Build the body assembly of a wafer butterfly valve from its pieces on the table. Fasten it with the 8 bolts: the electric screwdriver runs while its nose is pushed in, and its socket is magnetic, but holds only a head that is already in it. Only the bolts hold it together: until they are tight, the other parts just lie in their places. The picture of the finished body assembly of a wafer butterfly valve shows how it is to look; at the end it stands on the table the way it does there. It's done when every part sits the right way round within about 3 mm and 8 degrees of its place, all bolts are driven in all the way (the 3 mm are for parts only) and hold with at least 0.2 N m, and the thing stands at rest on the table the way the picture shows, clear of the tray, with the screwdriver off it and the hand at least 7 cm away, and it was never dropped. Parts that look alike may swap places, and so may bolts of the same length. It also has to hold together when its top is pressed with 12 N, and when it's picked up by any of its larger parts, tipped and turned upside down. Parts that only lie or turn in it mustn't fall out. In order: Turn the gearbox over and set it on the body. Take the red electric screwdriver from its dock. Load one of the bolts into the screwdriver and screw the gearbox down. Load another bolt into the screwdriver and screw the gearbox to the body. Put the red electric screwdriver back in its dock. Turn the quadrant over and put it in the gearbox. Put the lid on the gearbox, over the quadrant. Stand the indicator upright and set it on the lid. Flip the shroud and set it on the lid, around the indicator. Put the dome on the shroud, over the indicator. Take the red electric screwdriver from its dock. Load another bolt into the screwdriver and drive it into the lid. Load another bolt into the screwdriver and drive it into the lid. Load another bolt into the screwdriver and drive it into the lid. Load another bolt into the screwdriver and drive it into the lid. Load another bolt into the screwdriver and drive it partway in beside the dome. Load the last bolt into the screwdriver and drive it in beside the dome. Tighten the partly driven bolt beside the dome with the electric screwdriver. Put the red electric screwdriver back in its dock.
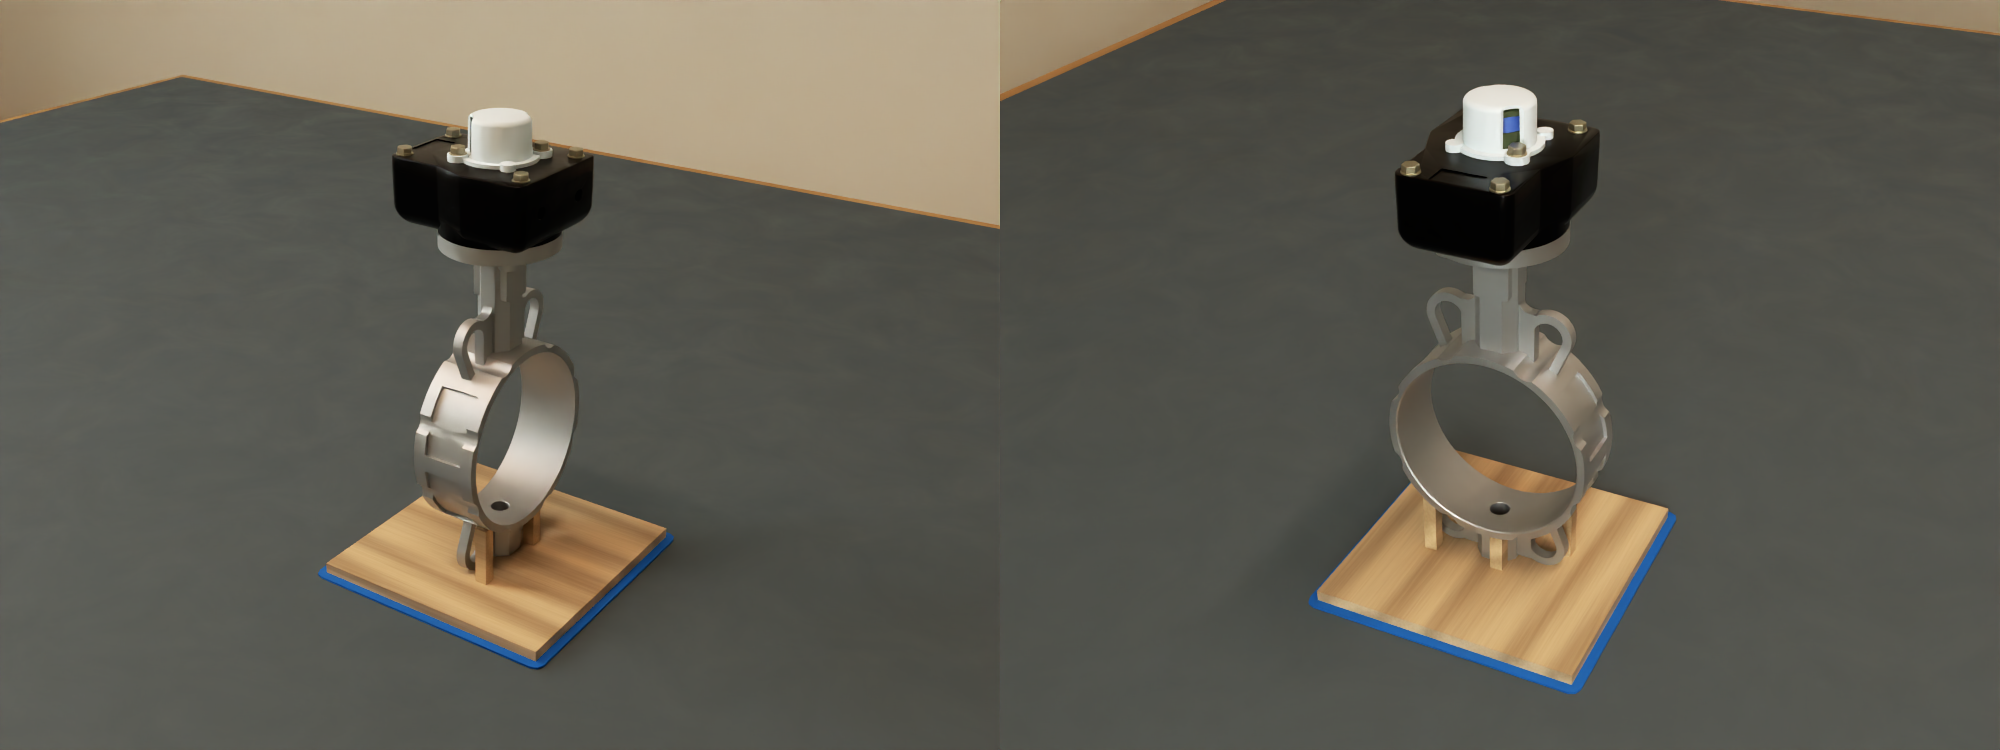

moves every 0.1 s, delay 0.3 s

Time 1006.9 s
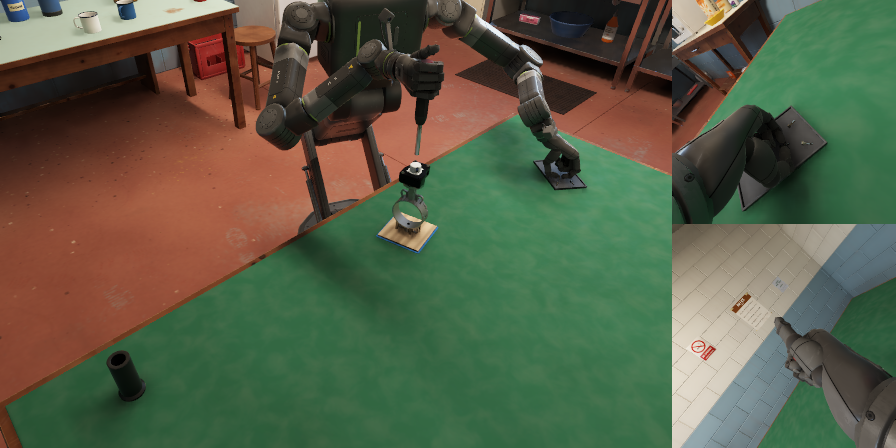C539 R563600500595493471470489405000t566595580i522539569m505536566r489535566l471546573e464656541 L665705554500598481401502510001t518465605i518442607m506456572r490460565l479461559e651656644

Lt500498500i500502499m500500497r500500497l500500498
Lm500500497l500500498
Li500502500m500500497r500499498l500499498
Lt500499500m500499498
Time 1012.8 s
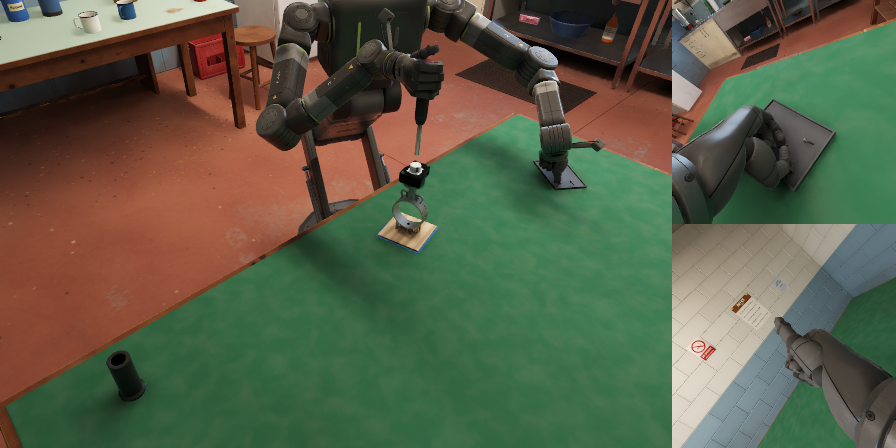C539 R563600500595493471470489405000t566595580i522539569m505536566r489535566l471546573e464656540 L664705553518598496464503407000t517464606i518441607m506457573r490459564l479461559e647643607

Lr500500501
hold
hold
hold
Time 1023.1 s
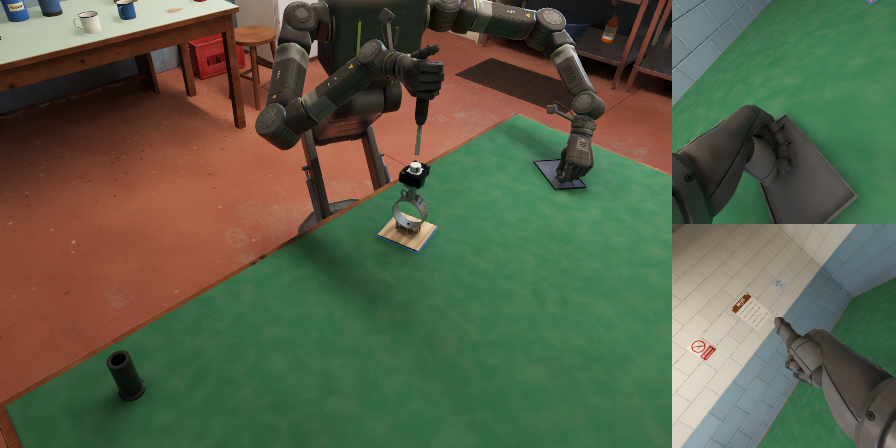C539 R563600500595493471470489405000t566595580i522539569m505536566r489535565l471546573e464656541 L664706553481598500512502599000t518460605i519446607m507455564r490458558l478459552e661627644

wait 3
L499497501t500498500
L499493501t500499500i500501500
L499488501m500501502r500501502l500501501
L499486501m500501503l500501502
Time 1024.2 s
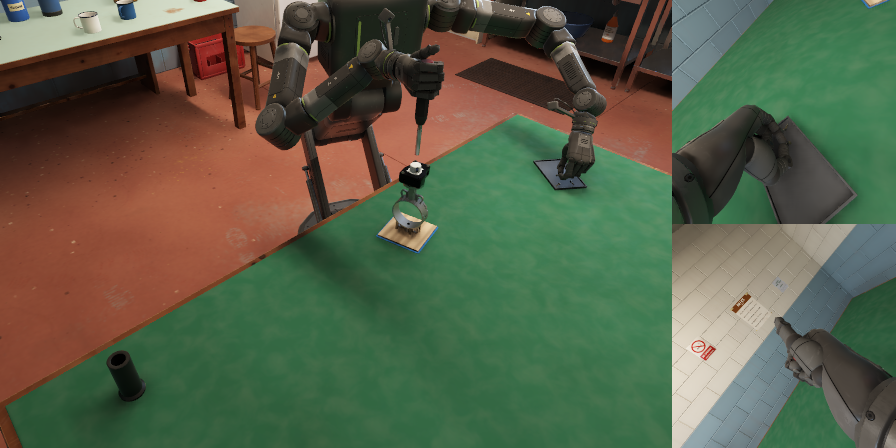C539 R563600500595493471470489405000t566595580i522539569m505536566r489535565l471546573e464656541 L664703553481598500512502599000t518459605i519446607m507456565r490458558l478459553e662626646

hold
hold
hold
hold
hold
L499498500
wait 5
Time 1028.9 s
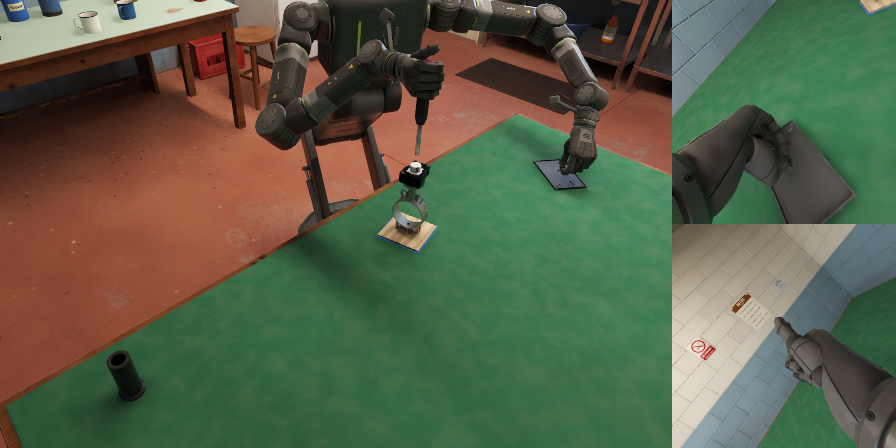C539 R563600500595493471470489405000t566595580i522539569m505536566r489535565l471546573e464656541 L664698553481598500512502599000t518459605i519446607m507456568r490459561l479460555e662624647

R503489500 L518497502505513478500e501493492
R509481501e515487491 L518496501505513478500
R524480500e529485490 L519493499505513478500
R539484499e541485491 L520491498505513478500
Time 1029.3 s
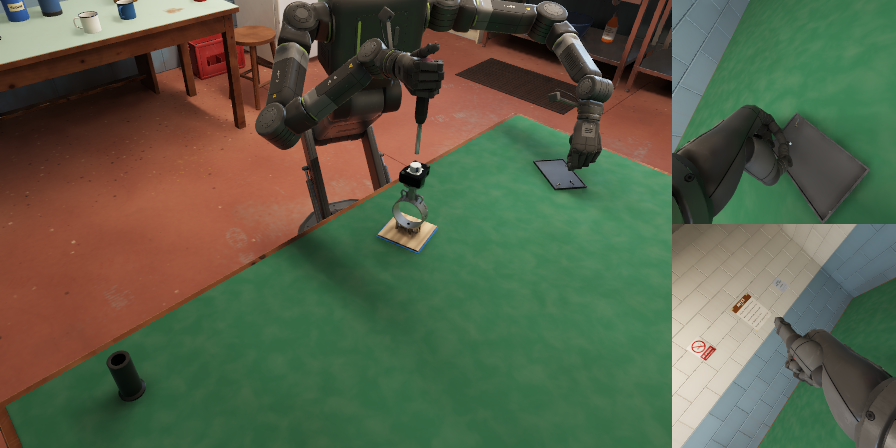C539 R563599500595493471470489405000t566595580i522539569m505536566r489535565l471546573e464655540 L669695554500600506522494597000t518459605i519446607m507456568r490459561l479460555e662623646

R547490498 L521490497505513478500
R545492497500501501500e544488497 L520488495505513479500
R538493498 L519486494504512479500
R531494499 L518483493504512479500
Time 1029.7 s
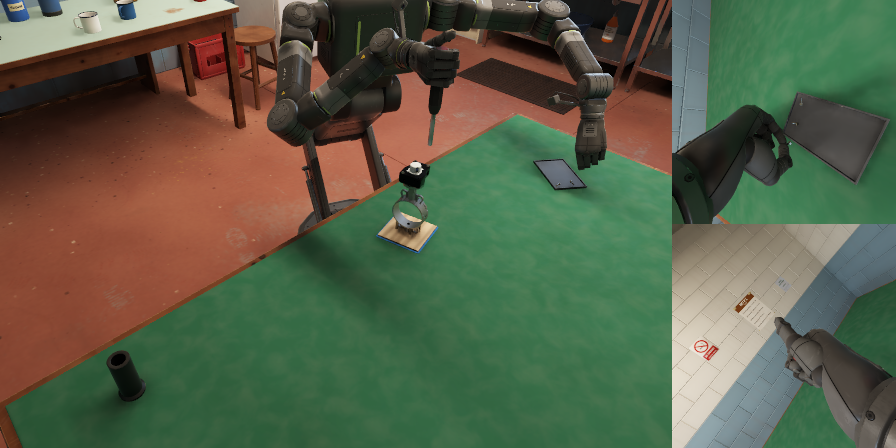C539 R572593500595493471470489405000t566595580i522539569m505536566r489535565l471546573e474650537 L680693554535593511536476590000t518459605i519446607m507456568r490459561l479460555e662620642

R520496500e520493501 L517483492504512479500
R512497500 L517481490504512479500
R507498500 L516480488504512479500
R504497501 L514480487504512479500
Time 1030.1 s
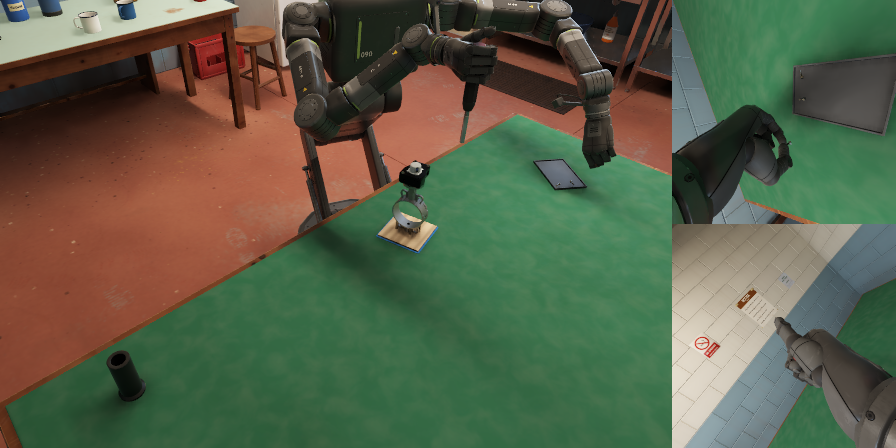C539 R590591499595493470470488405000t566595580i522539569m505536566r489535565l471546573e490647537 L690688551562578508542459581000t518459605i519446607m507456568r490459561l479460555e662619640

R502498501 L512479486503512479500
L511479485503512479500
L510478484503512480500
R498498501 L508477482503512480500
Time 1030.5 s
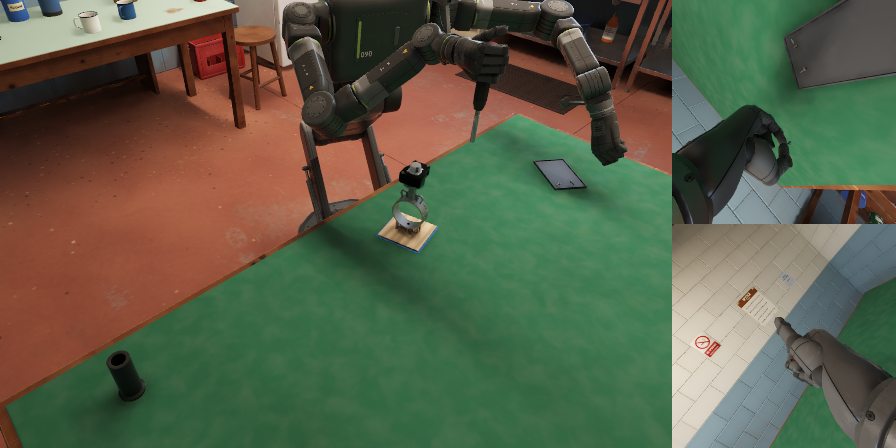C539 R594590499595493470470488405000t566595580i522539569m505536566r489535565l471546573e494645537 L697680546582557499540442571000t518459605i519446607m507456568r490459561l479460555e662618636

L506476482502512480500
L503476482502511480500
L501475481502511479500
L499475480502511479500
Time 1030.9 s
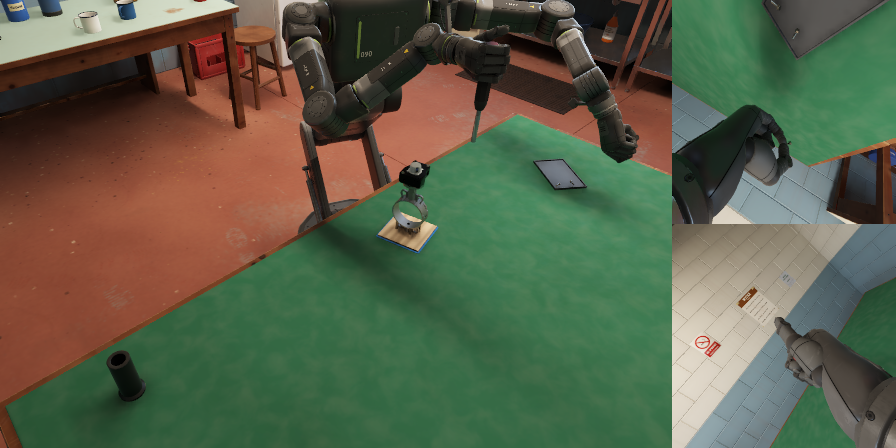C539 R594590499595493470470488405000t566595580i522539569m505536566r489535565l471546573e494645537 L703671539594532487533428561000t518459605i519446607m507456568r490459561l479460555e661617633

L497477480501511480500
L495478479501511480500
L492478479501511480500
L490478479501511480500
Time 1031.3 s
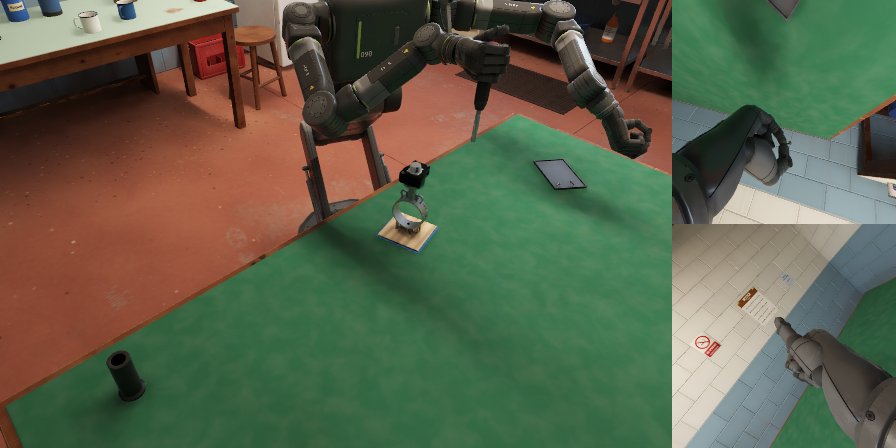C539 R594590499595493470470488405000t566595580i522539569m505536566r489535565l471546573e494645537 L704661531596508474522419555000t518459605i519446607m507456568r490459561l479460555e661617629

L487478479501512480500
L485480480501511480500e497498490
L483481479501511480500
L481481479500511480500
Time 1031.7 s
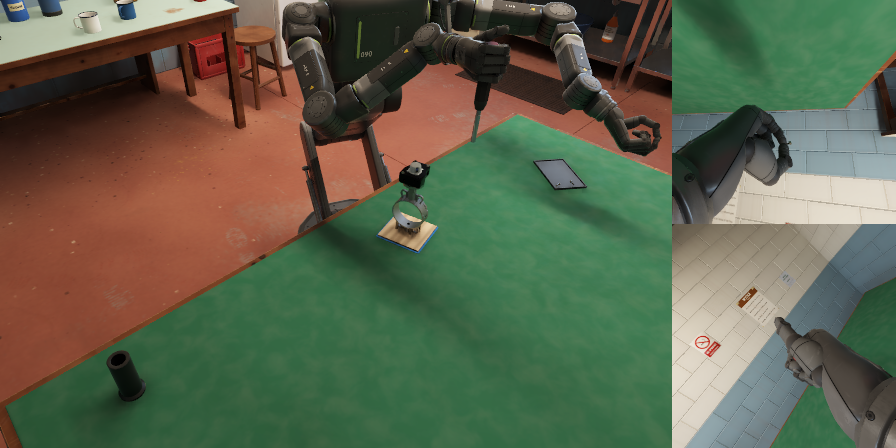C539 R594590499595493470470488405000t566595580i522539569m505536566r489535565l471546573e494645537 L702651521588480458505414551000t518459605i519446607m507456568r490459561l479460555e660617625

L479483480500511481500
L476484481500511481500
L475486482499511481500
L472487482499511481500
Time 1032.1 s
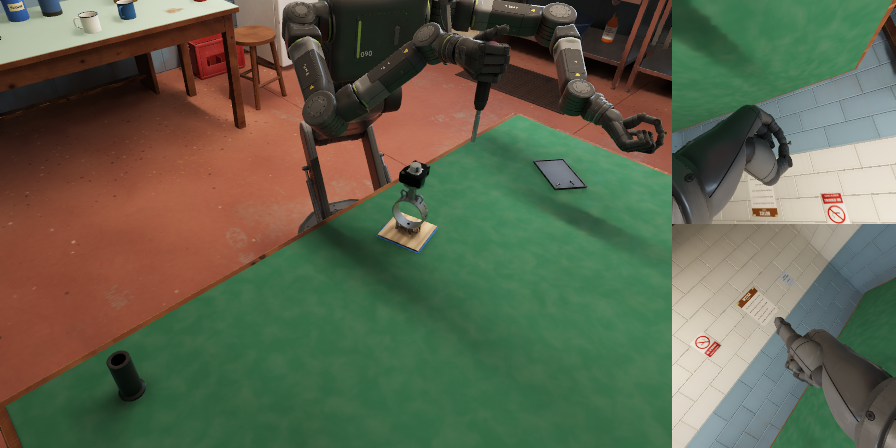C539 R594590499595493470470488405000t566595580i522539569m505536566r489535565l471546573e494645537 L696643512574461446491414550000t518459605i519446607m507456568r490459561l479460555e659617621

L470489484499510481500
L469491484499510481500
L467493485498510481500e495504488
L466494486498510482500i500501499
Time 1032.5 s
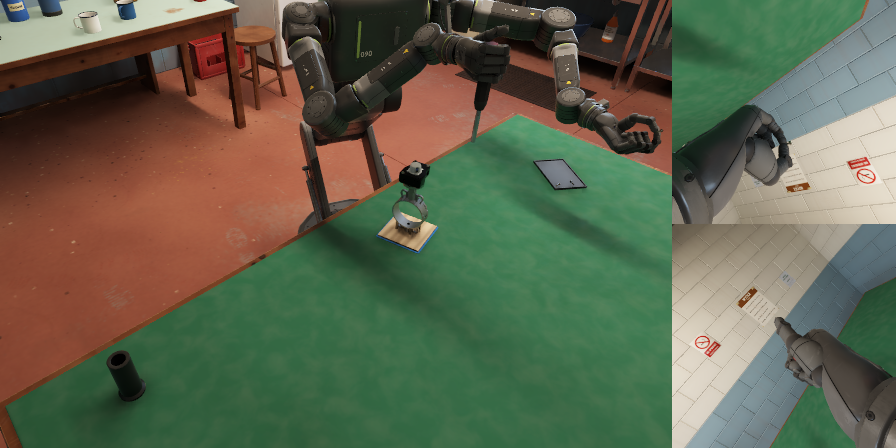C539 R594590499595493470470488405000t566595580i522539569m505536566r489535565l471546573e494645537 L685637503549442435474419553000t518459605i519446607m507456568r490459561l479460555e657619618

L464495488498511482500
L464497490498510482500
L463500491498510482500
L462502492497510482500
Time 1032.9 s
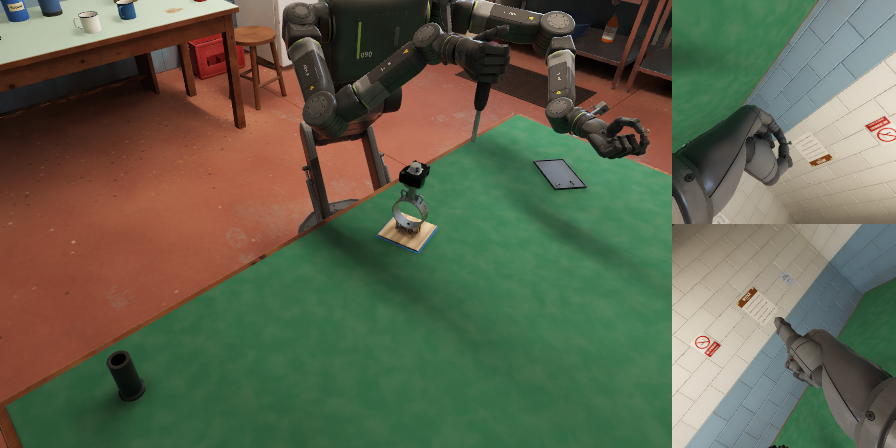C539 R594590499595493470470488405000t566595580i522539569m505536566r489535565l471546573e495645537 L671634496523431431462429559000t518459605i519446607m507456568r490459561l479460555e655620613

L461503493497510483500e492504486
L461505494497510483500i500501500
L462506495497510483500
L461509497497510483500
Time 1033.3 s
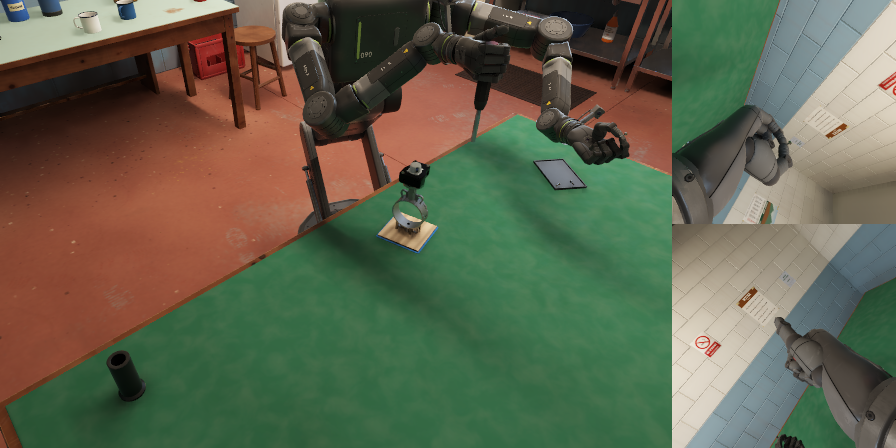C539 R594590499595493470470488405000t566595580i522539569m505536566r489535565l471546573e495645537 L655634492495427432455441567000t518459605i519446607m507456568r490459561l479460555e653623609

L461510498497510484500
L461512499497510484500
L462513501496510484500e490503485
L462514502496510484500
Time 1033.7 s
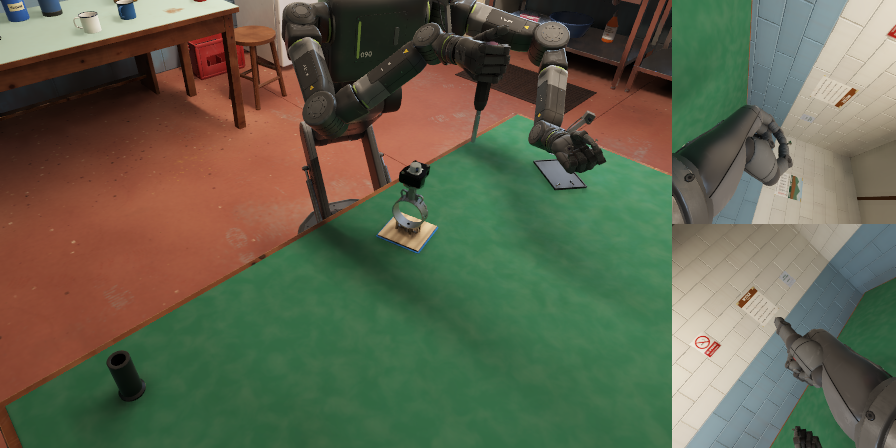C539 R594590499595493470470488405000t566595580i522539569m505536566r489535565l471546573e495645537 L639637489469428437452455575000t518459605i519447607m507456568r490459561l479460555e650625604

L462515503496509484500
L462517504496509484500
L463519505496510485500
L463519505496510485500
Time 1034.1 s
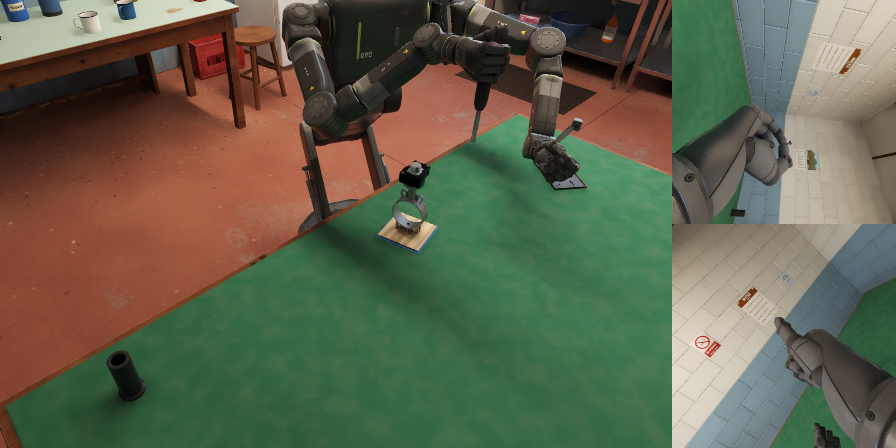C539 R594590499595493470470488405000t566595580i522539569m505536566r489535565l471546573e495645537 L623643489445435447455469584000t518459605i519447607m507456568r490459561l479460555e646627599

L464521506496510485500
L465522508496509485500
L468521509496509486500
L472519509496508488500e489511494
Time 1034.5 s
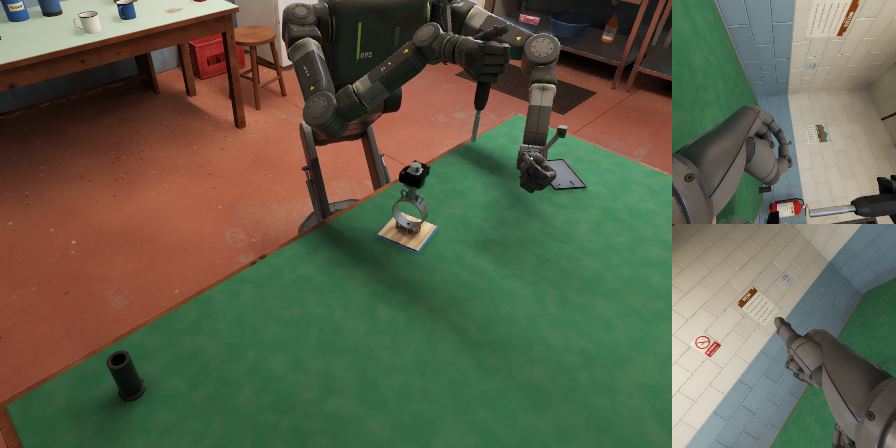C539 R594590499595493470470488405000t566595580i522539569m505536566r489535565l471546573e495645537 L609650491428445457460481590000t518459605i519447607m507456568r490459561l479460555e642630594

L476517507497507490500
L481515506497505492500
L486510505498504494500
L492505503499503496500
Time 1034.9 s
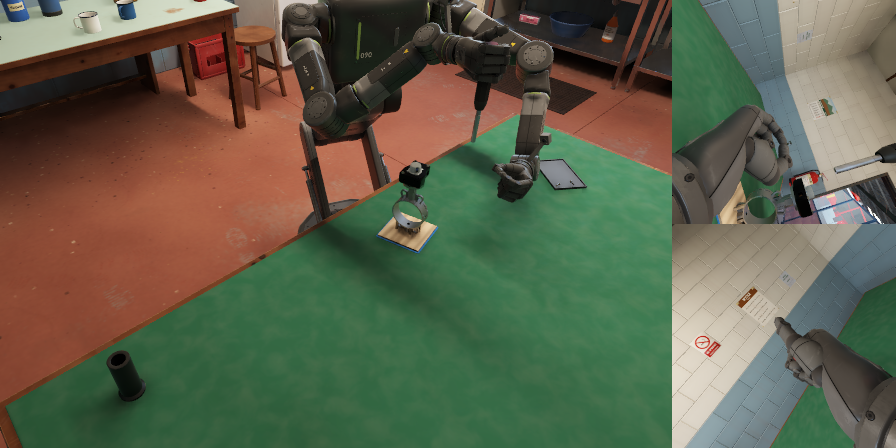C539 R594590499595493470470488405000t566595580i522539569m505536566r489535565l471546573e495645537 L594661494413460471471495596000t518459605i519447607m507456568r490459561l479460555e638633590

L494502502499502497500
L495502502499501498500
hold
hold
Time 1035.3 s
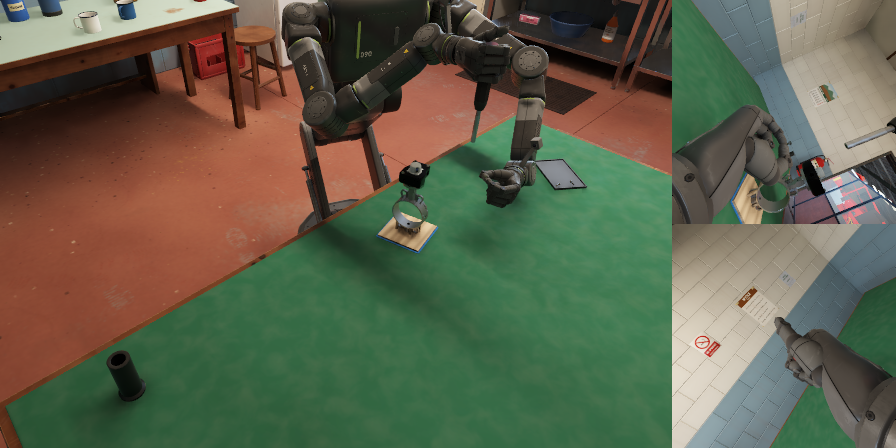C539 R594590499595493470470488405000t566595580i522539569m505536566r489535565l471546573e495645537 L588666496408468478476500597000t518459605i519447607m507456568r490459561l479460555e635635589

hold
hold
hold
hold
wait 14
